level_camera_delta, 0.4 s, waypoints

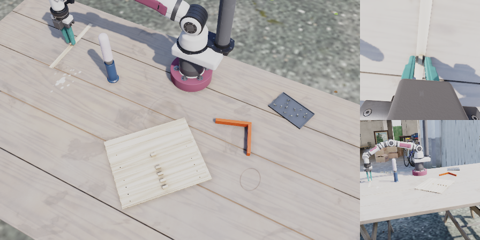R -473 1062 1121, 0 100 0, -90 0 44, 18. Camera 1091, 0 83 56, 100 0 0

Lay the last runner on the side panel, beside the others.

R500513502
